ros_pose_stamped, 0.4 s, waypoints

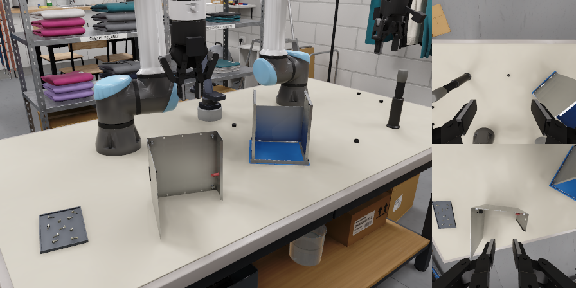R 501 -409 294, -1 1 -100, 26 96 1, 30. L 554 280 319, 0 0 -100, 0 -100 0, 85. Camera 1220 -866 521, -74 54 -39, 59 81 0
right_pose: {position: {x: 0.5010, y: -0.4092, z: 0.2941}, orientation: {x: -0.132, y: -0.991, z: -0.005, w: 0.007}}
right_gripper: {position: 0.0299}
left_pose: {position: {x: 0.5538, y: 0.2799, z: 0.3192}, orientation: {x: 1.000, y: 0.000, z: 0.001, w: 0.002}}
left_gripper: {position: 0.0854}

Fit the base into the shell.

right_pose: {position: {x: 0.4904, y: -0.5100, z: 0.2240}, orientation: {x: -0.187, y: -0.982, z: 0.001, w: 0.008}}
left_pose: {position: {x: 0.5538, y: 0.2798, z: 0.3193}, orientation: {x: 1.000, y: 0.000, z: 0.001, w: 0.001}}
